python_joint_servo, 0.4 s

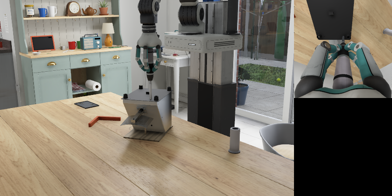R joints -30 28 106 0 47 -42, 510 258 331, -1 -1 -100, 31 95 -1, 26, tips 0 -19 146, 19 -6 147, 12 18 147, -12 18 147, -19 -6 147. Torso joints 835. Base. Camera 1339 1481 571, -54 -81 -24, -83 56 -2
arm.servo_j([-0.521, 0.490, 1.844, -0.004, 0.818, -0.727])
arm.gripper.move(0.026)
arm.move_thumb(0.000, -0.019, 0.146)
arm.move_index(0.019, -0.006, 0.147)
arm.move_middle(0.012, 0.018, 0.147)
arm.move_ring(-0.012, 0.018, 0.147)
arm.move_little(-0.019, -0.006, 0.147)
torso.move(0.835)
base.move(0.000, 0.000, 0.000)

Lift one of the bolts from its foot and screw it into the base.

arm.servo_j([-0.522, 0.501, 1.840, -0.006, 0.814, -0.725])
arm.gripper.move(0.011)
arm.move_thumb(-0.002, -0.004, 0.138)
arm.move_index(-0.006, 0.004, 0.130)
arm.move_middle(-0.010, -0.005, 0.125)
arm.move_ring(0.009, -0.005, 0.127)
arm.move_little(0.009, 0.005, 0.127)
